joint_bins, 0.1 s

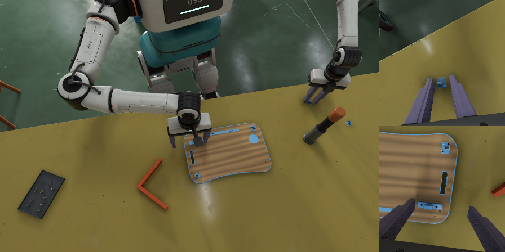R joints 83 36 -89 101 -96 88 78, 458 -145 57, 0 1 -100, -23 -97 -1, 106. L joints 100 64 -119 92 -86 70 -4, 462 407 15, 0 0 -100, 51 86 0, 31. Torso joints 297. Base. Camera 764 -274 871, -40 17 -90, 38 92 0

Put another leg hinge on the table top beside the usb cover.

128 140 129 131 129 128 123 234 127 128 128 128 128 127 128 61 128 128 128 128
